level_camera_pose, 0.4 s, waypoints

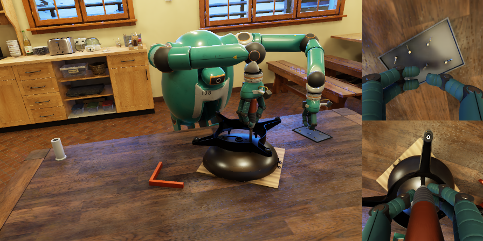R 221 398 844, 1 100 0, -88 1 -47, 18, tips 0 -19 146, 12 16 146, -12 17 146. L 560 579 1103, 0 100 1, -13 0 -99, 9, tips 0 14 129, 12 -13 130, -12 -12 130. Base. Camera 614, -3 41 91, 100 8 0
R555600461501600500412501453018t500500500i500500500m500500500 L640645526500600501487500401009t500500500i500500500m500500500 B500500500

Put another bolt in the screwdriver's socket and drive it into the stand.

R555601461500600500412500453003t500518493i500489496m500485494 Lm500499500
